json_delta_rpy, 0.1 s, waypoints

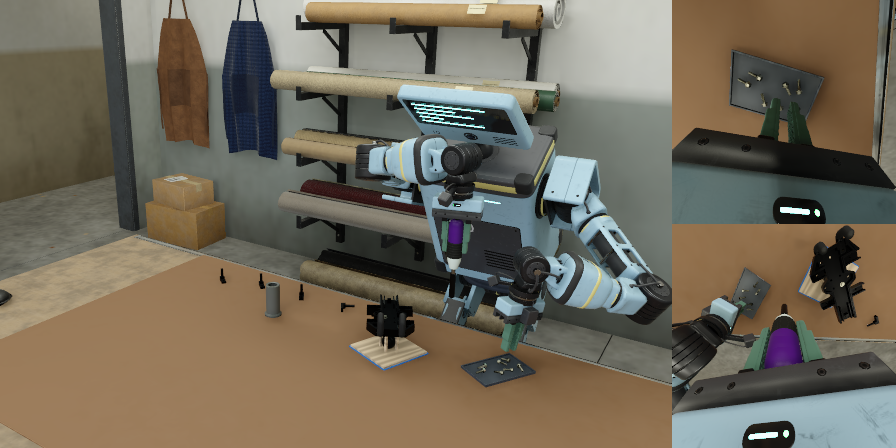R 491 92 294, 2 1 -100, 26 -97 0, 35. L 453 232 62, 7 -12 -99, -86 49 -12, 12. Base. Camera 1859 638 822, -80 -51 -31, -54 84 2

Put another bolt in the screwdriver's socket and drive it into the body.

{"right": {"position": {"x": 0.0, "y": -0.3, "z": 0.6}, "rotation": {"roll": -0.3, "pitch": -0.1, "yaw": 0.0}, "grip": 0.00}, "left": {"position": {"x": -1.3, "y": 32.6, "z": -4.6}, "rotation": {"roll": 6.9, "pitch": 4.0, "yaw": -14.3}}, "base": {"forward": 0.0, "left": 0.3, "turn_left": 0.0}}
